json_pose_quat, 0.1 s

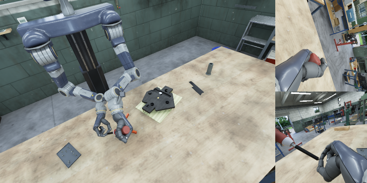R 490 -103 156, 82 20 -53, 35 -92 19, 0, tips 18 39 106, 19 52 107, 6 45 62, -10 43 56, -22 42 51. L 653 -74 307, 67 -74 -8, -56 -57 60, 0, tips 36 -65 102, 19 -34 73, 6 -33 72, -9 -28 68, -20 -28 67. Base. Camera 941 -76 829, -67 30 -68, 50 86 -12
{"right": {"position": [0.490, -0.103, 0.156], "rotation": [0.004, -0.851, -0.205, -0.483], "gripper": 0.000, "thumb": [0.018, 0.039, 0.106], "index": [0.019, 0.052, 0.107], "middle": [0.006, 0.045, 0.062], "ring": [-0.010, 0.043, 0.056], "little": [-0.022, 0.042, 0.051]}, "left": {"position": [0.653, -0.074, 0.307], "rotation": [0.458, 0.732, -0.069, 0.500], "gripper": 0.000, "thumb": [0.036, -0.065, 0.102], "index": [0.019, -0.034, 0.073], "middle": [0.006, -0.033, 0.072], "ring": [-0.009, -0.028, 0.068], "little": [-0.020, -0.028, 0.067]}, "base": [0.000, 0.000, 0.000]}

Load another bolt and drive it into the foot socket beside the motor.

{"right": {"position": [0.489, -0.103, 0.156], "thumb": [0.018, 0.043, 0.104], "index": [0.019, 0.049, 0.106], "middle": [0.006, 0.045, 0.063], "ring": [-0.010, 0.043, 0.055], "little": [-0.021, 0.041, 0.051]}, "left": {"position": [0.652, -0.074, 0.307], "rotation": [0.457, 0.734, -0.069, 0.497], "gripper": 0.001, "thumb": [0.034, -0.074, 0.097], "index": [0.022, -0.043, 0.054], "middle": [0.005, -0.044, 0.053], "ring": [-0.010, -0.043, 0.052], "little": [-0.022, -0.038, 0.047]}}
